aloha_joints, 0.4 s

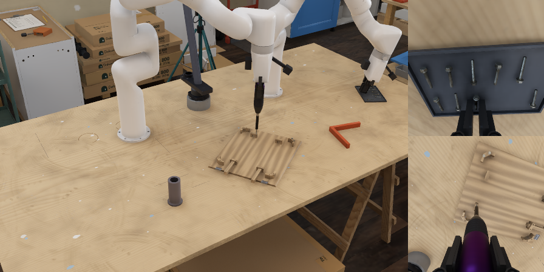R joints 6 1 47 119 0 61 2, 342 45 212, -1 1 -100, 78 -63 -1, 35. L joints -23 25 -34 124 17 52 -13, 297 681 31, -15 -21 -97, 83 -57 0, 7. Camera 1516 -924 983, -71 45 -54, 53 85 0
[-0.408, 0.429, -0.585, 2.158, 0.292, 0.908, -0.224, 0.08, 0.111, 0.022, 0.815, 2.069, -0.006, 1.059, 0.035, 0.39]

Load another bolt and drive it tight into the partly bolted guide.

[-0.407, 0.432, -0.583, 2.157, 0.294, 0.906, -0.223, 0.02, 0.111, 0.022, 0.815, 2.069, -0.006, 1.059, 0.035, 0.01]
